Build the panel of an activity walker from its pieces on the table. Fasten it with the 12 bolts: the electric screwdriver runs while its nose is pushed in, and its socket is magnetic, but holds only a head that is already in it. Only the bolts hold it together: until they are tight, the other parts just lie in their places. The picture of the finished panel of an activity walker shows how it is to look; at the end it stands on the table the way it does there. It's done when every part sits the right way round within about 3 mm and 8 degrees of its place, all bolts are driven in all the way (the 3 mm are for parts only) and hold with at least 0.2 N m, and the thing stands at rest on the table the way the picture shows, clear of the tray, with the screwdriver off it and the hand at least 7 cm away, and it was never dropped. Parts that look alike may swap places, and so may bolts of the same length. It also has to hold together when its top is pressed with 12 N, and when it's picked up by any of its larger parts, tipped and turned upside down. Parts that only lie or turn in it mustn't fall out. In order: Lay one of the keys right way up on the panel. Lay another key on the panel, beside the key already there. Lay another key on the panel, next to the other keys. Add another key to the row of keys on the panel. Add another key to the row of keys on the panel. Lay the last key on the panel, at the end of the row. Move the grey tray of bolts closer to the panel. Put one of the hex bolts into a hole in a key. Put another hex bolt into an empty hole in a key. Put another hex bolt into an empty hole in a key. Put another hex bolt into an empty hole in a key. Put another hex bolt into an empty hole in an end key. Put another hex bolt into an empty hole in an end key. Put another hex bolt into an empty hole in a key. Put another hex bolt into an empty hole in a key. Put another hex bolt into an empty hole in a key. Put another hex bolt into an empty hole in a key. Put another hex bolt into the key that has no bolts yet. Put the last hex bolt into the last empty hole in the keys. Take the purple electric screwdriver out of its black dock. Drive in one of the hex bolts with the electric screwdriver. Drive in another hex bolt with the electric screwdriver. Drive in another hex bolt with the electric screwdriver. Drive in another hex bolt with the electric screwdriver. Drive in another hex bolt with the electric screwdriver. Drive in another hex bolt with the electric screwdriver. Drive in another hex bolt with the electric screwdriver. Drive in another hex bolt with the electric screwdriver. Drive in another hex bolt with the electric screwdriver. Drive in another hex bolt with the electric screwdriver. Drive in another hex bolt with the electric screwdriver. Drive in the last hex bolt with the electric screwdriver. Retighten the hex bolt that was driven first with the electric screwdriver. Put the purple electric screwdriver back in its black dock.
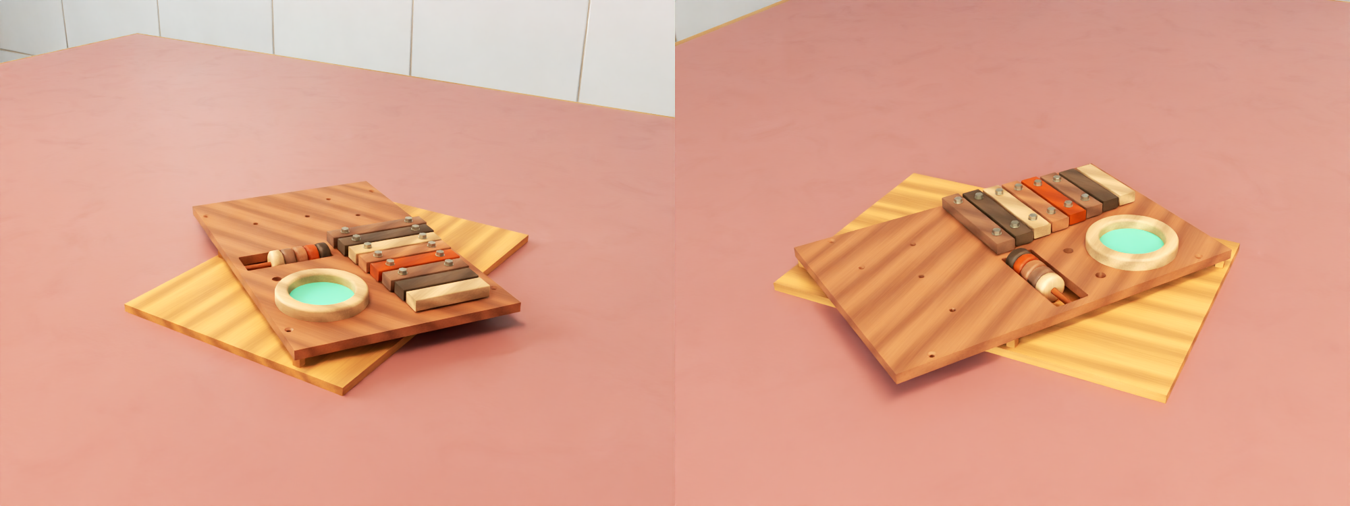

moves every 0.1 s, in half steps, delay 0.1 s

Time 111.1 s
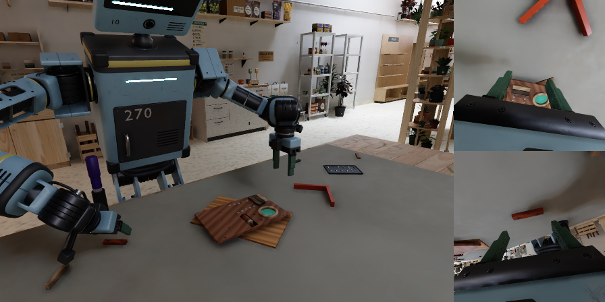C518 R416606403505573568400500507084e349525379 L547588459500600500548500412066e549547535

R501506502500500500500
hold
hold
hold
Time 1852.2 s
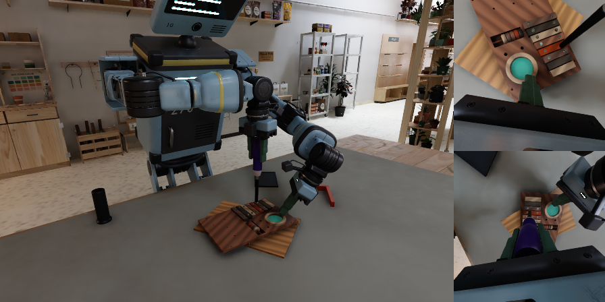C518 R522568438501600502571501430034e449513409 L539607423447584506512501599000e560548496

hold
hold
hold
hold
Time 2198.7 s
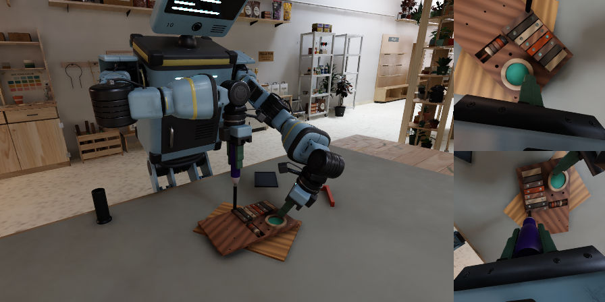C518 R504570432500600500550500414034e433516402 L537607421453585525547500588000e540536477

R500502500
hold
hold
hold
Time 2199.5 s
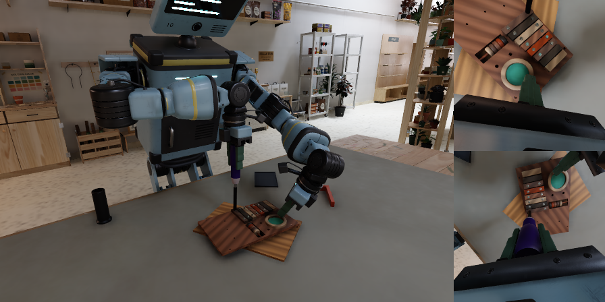C518 R504571432500600499550500414034e433517402 L537607421453585525547499588000e540536477

hold
hold
hold
hold
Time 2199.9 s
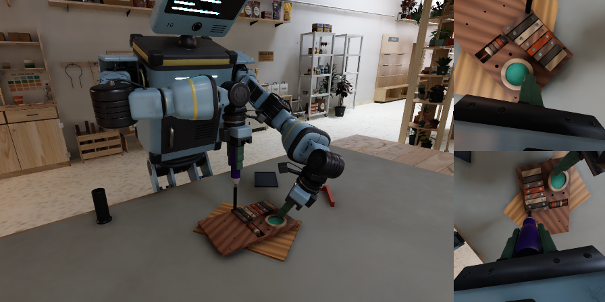C518 R504571432500600499550500414034e433517402 L537607421453585525547499588000e540536477

hold
hold
hold
hold
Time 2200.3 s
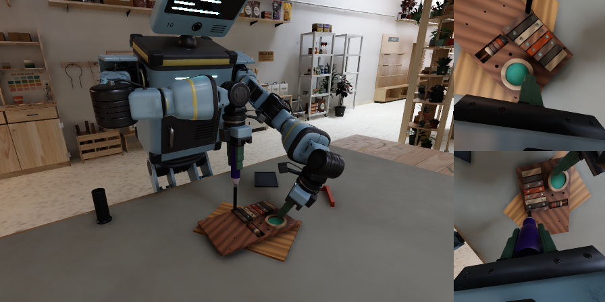C518 R504571432500600499550500414034e433517402 L537607421453585525547499588000e540536477

hold
hold
hold
R502498499502500499500
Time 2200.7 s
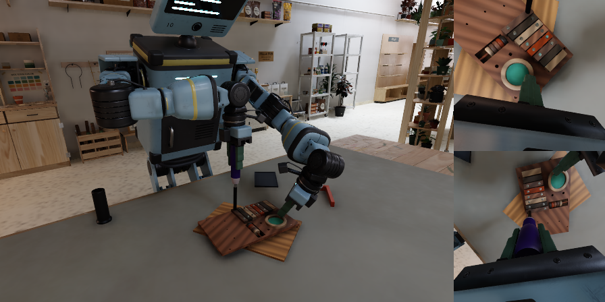C518 R504571432500600499550500414034e433517402 L537607421453585525547499588000e540536477

hold
R500498500
hold
hold
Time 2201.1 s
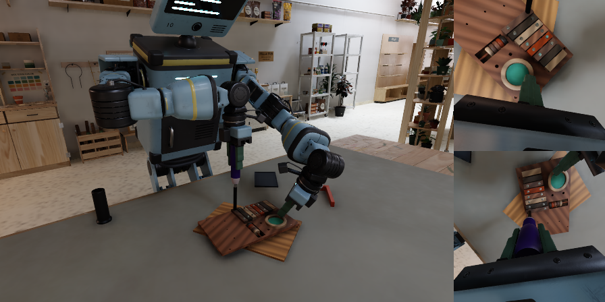C518 R504571431500600500550500414034e433517402 L537607421453585525547499588000e540536477

hold
hold
hold
hold
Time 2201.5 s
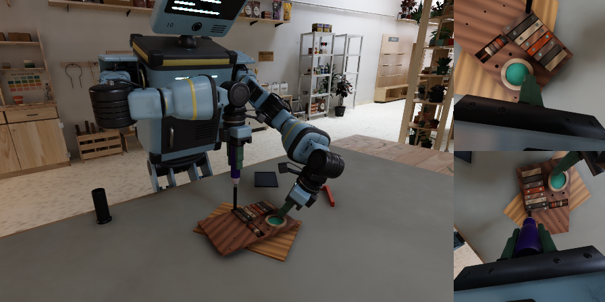C518 R504570431500600500550500413034e433517402 L537607421453585525547499588000e540536477

hold
hold
hold
hold
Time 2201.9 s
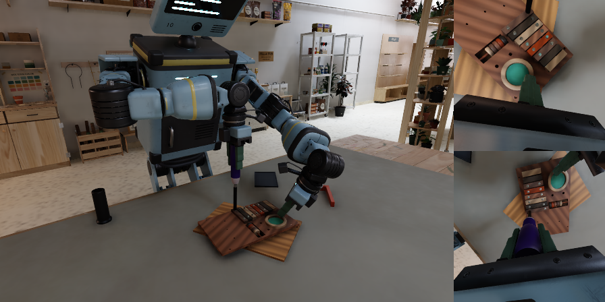C518 R504570431500600500550500414034e433517402 L537607421453585525547499588000e540536477

hold
hold
hold
hold
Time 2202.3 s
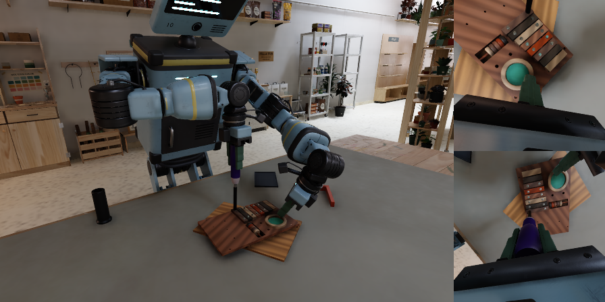C518 R504570431500600500550500414034e433517402 L537607421453585525547499588000e540536477

hold
hold
hold
hold
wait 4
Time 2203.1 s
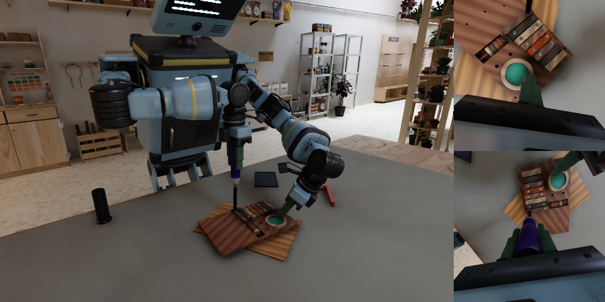C518 R504570431500600500550500414034e433517402 L537607421453585525547499588000e540536477

hold
hold
hold
hold
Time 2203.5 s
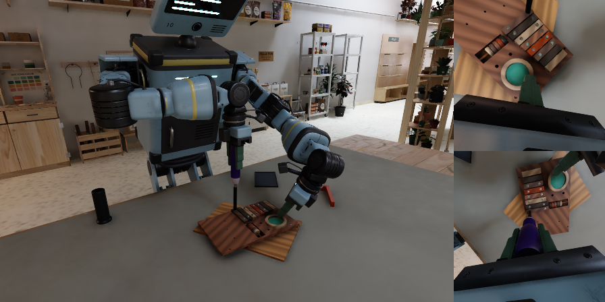C518 R504570431500600500550500414034e433517402 L537607421453585525547499588000e540536477

hold
hold
hold
hold
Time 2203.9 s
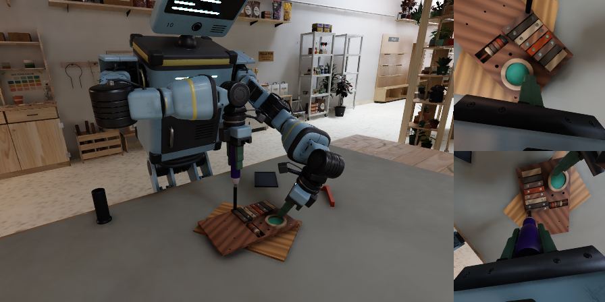C518 R504570431500600500550500414034e433517402 L537607421453585525547499588000e540536477

hold
hold
hold
hold
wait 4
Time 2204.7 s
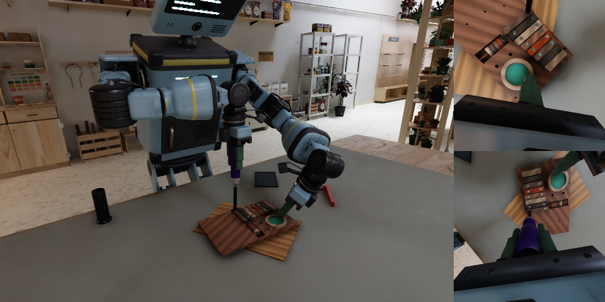C518 R504570431500600500550500414034e433517402 L537607421453585525547499588000e540536477

hold
hold
hold
hold
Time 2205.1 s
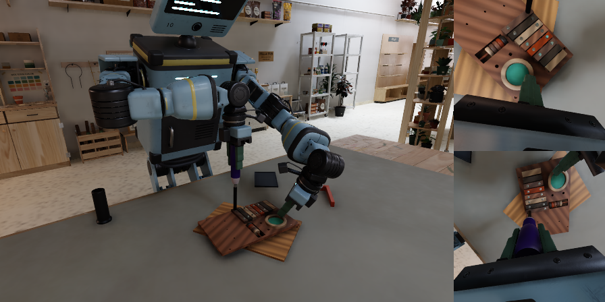C518 R504570431500600500550500414034e433517402 L537607421453585525547499588000e540536477

hold
hold
hold
hold
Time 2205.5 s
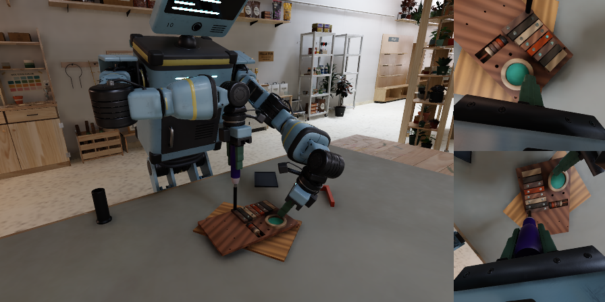C518 R504570431500600500550500414034e433517402 L537607421453585525547499588000e540536477

hold
hold
hold
hold
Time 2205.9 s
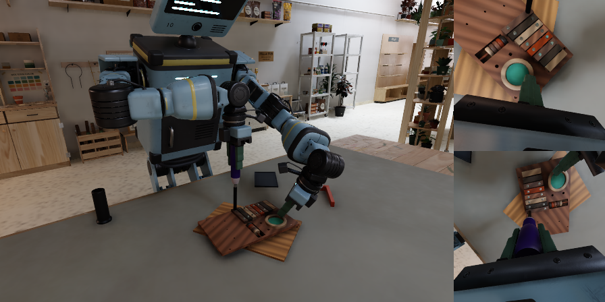C518 R504570431500600500550500414034e433517402 L537607421453585525547499588000e540536477

R500500500
R500502500
hold
hold
hold
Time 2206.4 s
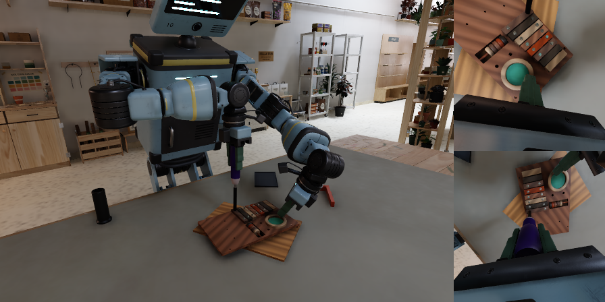C518 R504571431500600500550500414034e433517402 L537607421453585525547499588000e540536477

hold
hold
hold
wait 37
R502500499
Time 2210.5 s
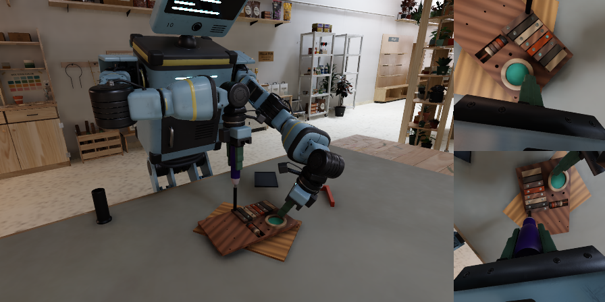C518 R504571431500600500550500414034e433517402 L537607421453585525547499588000e540536477

R502504499
R501506502
R501508502
R500508500
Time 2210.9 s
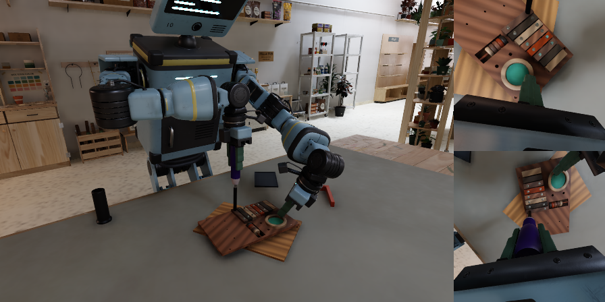C518 R504571431500600500550500414034e433517402 L537607421453585525547500588000e540536477

R500508500
hold
hold
hold
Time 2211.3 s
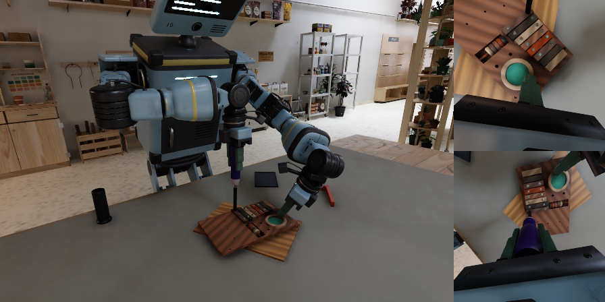C518 R504571431500600500551500414034e433517402 L537607421453585525547500588000e540536477

R502508499
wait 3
R500508500
hold
hold
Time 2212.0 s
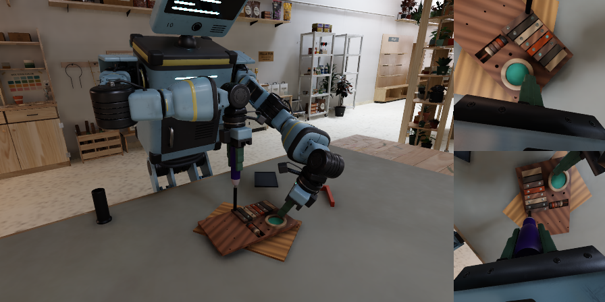C518 R504572431500600500550500414034e433517402 L537607421453585525547500588000e540536477

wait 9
R500502500
R500498500
R500500500
R500500500
hold
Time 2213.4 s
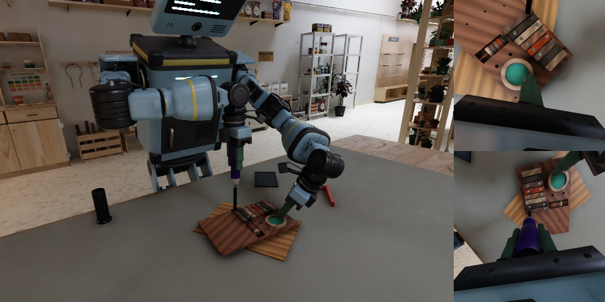C518 R504571431500600500550500414034e433517402 L537607421453585525547500588000e540536477

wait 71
R503498500
R503494500
R501492502
R500490500
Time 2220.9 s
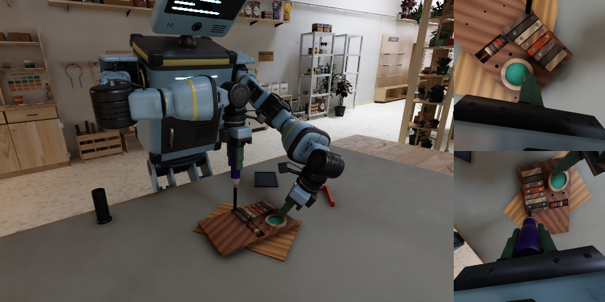C518 R504571431500600500550500414034e433517402 L537607421453585525547499588000e540536477

R500488500
R500490500
R500486500
R502480499
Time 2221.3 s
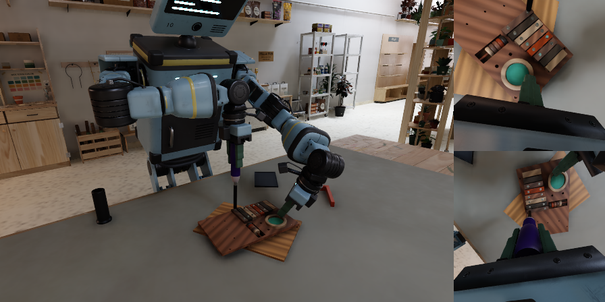C518 R504569432500600500550500413034e433516402 L537607421453585525547499588000e540536477

R502470499e502476499 L500500500
R500460500 L499498498
R500446500 L499492498e509504505
R501438502 L499484498
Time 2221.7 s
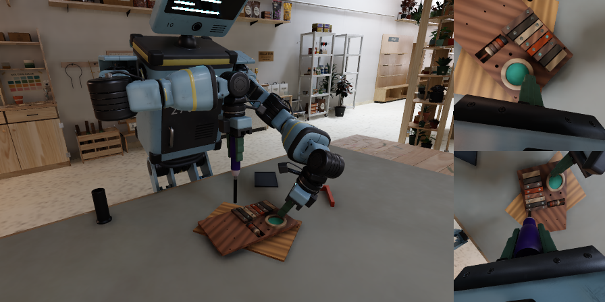C518 R504561431500600500550500414034e433510401 L537607421453585525547499588000e540537477

R501432502 L503476500
R500438500 L506470508499500498500
R500448500 L514468517498500497500
R500458500 L524468530495500494500
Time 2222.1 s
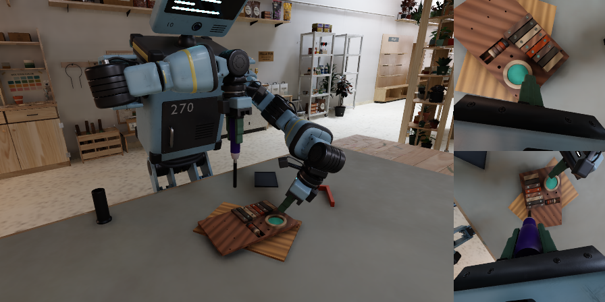C518 R504547431500600500550500414034e434503402 L538601422455586525547499588000e550541484

R500470500 L533468545495500491500
R500482500 L542470559493500488500e577522574
R500492500 L552472569492500486500e584506584
L556474578492500483500e585494591
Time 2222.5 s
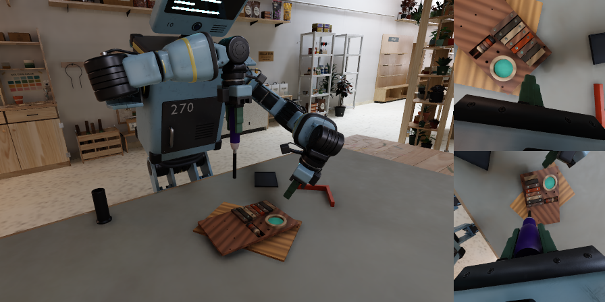C518 R504542432500600500550500414034e434501402 L545595430461590521547500588000e562546496

L557474582491500482500
L559472581491502482500e566478593
R498498501 L558470579492502483500e562466591
L558472579490500485500
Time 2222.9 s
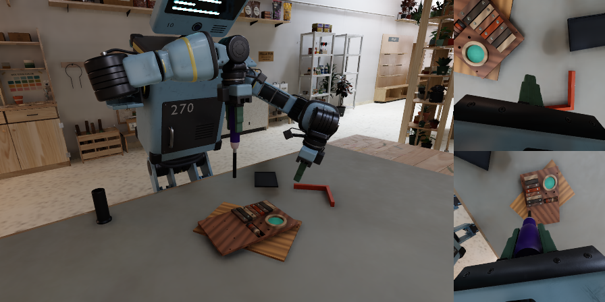C518 R504542431500600500550500414034e434501402 L557589448474596514547499588000e579544517

L558474579492500483500
L559472578491500482500
L556474578491500482500
L556476573492500483500
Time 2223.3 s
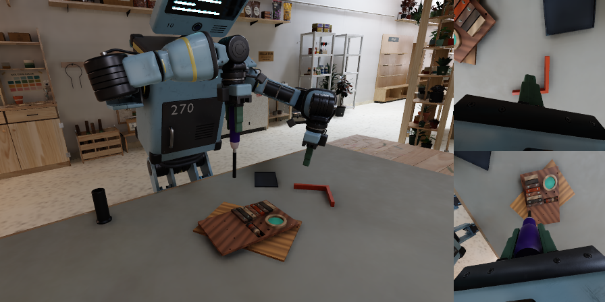C518 R504542432500600500550500414034e434501402 L570583466487599507547500588000e588537538

L547480562493500488500
L537486550494500489500
L524490534497502492500
L515492519499500496500
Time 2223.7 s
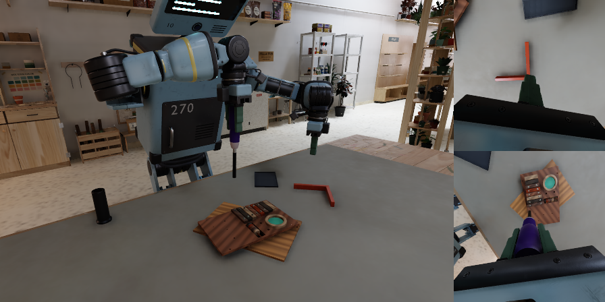C518 R504542432500600500550500414034e434501402 L581579481499600501547500588000e591530558

L506496508
L502500503500500500500
hold
hold
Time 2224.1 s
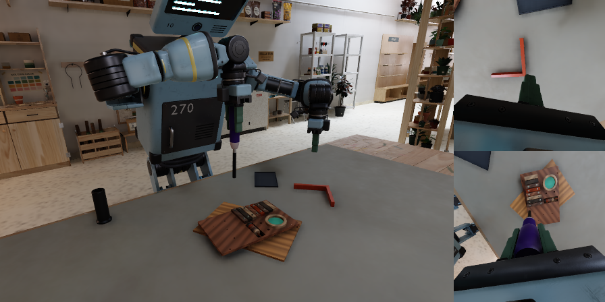C518 R504542431500600500550500414034e434501402 L582578483500600500547500588000e591529559

hold
hold
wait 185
B496497500
B490491500
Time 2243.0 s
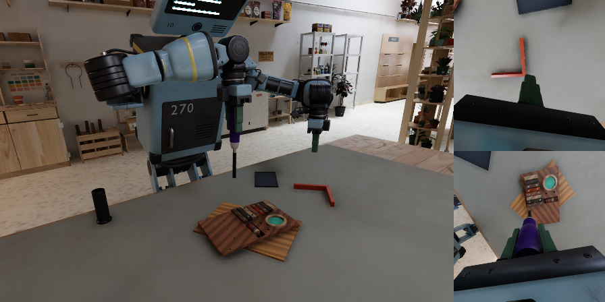C518 R504542432500600500550500414034e434501402 L582578483500600500547500588000e591529559

B483485500
B476479500
B470474500
B466470500
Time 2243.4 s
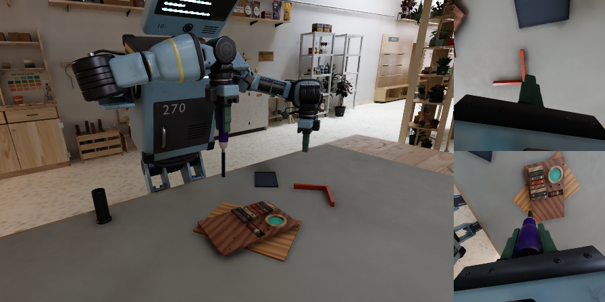C518 R493542434500600500550500414034e425501404 L571578486500600501547500588000e582529561

B463468500
B461466500
B460465501
B461466501
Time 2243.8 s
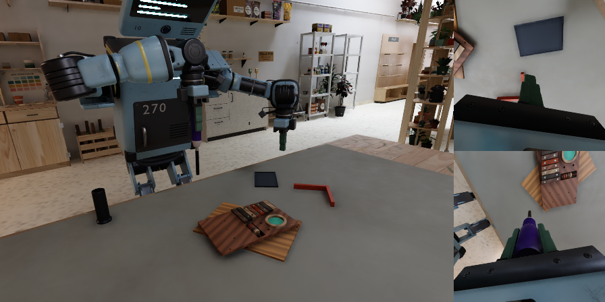C518 R469542441500600500550500414034e399501412 L547578493500600500547500588000e556529569

B464468500
B467471500
B471475500
B476480500
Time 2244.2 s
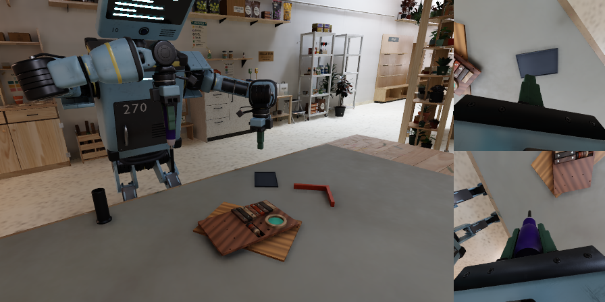C518 R450542447500600500550500414034e380501417 L528578498500600500547500588000e537529574

B482485500
B489491500
hold
hold
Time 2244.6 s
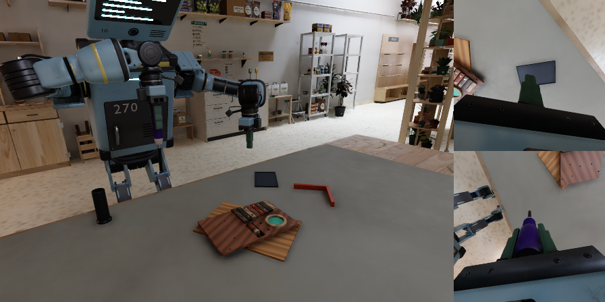C518 R443542449501600500550500414034e373501419 L521578500500600500547500588000e530529576

hold
L500500500
hold
hold
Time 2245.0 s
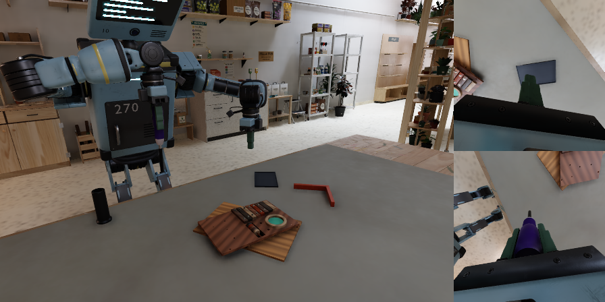C518 R444542449500600500550500414034e374501419 L522578500500600500547500588000e531529576

hold
hold
hold
hold
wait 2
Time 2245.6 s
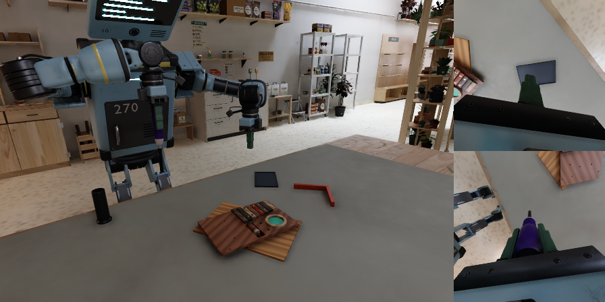C518 R443542449500600500550500414034e374501419 L521578500500600500547500588000e530529576

hold
R490498497
R481498495500498500500
R465496492500494500500
R450496488500492500500
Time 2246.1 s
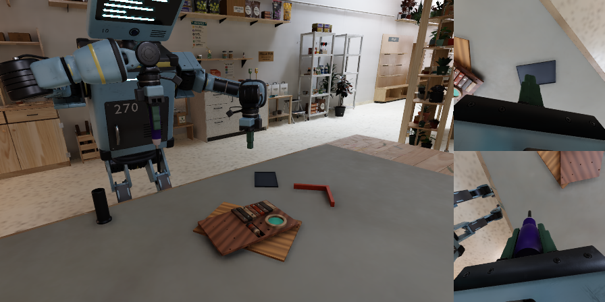C518 R441542448500600500551500414034e372501418 L521578500500600500547500588000e530529576

R434494481502492499500
R419494475502490499500
R410492474500490500500
R406492475500488500500
